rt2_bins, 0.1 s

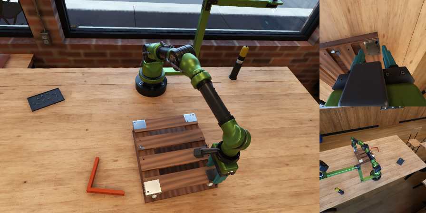R 551 169 97, 0 1 -100, 100 10 0, 52. Camera 837 -120 778, -66 14 -74, 12 99 8

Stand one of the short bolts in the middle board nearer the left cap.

0 126 119 138 127 128 120 113
